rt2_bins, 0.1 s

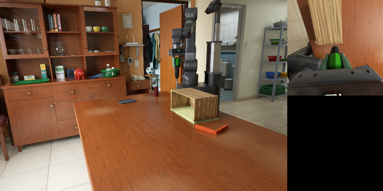R 271 324 1094, 0 0 -100, 97 26 0, 35. Base. Camera 626 1699 1210, -7 -97 -23, -100 8 -3

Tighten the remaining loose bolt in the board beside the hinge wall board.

0 128 128 127 128 128 128 255 128 128 128
